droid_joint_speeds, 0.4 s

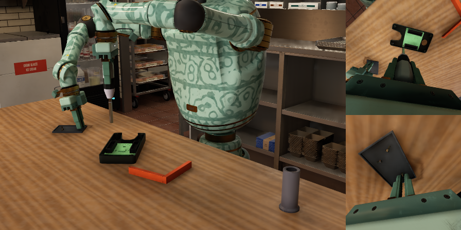R joints 107 50 -124 96 -94 68 77, 489 -270 777, -11 18 -98, -85 -53 0, 8. L joints 116 7 -94 83 139 -109 65, 501 -18 994, 0 0 -100, 71 71 0, 33. Torso joints 243. Base. Camera 1209 1150 1266, -61 -74 -28, -76 64 -2

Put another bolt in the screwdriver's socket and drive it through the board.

[-0.01, 0.00, 0.00, -0.01, 0.00, 0.00, -0.01, 1.00, 0.00, 0.00, 0.00, 0.00, 0.00, 0.00, 0.00, 0.79, 0.000, 0.000, 0.000, 0.000]
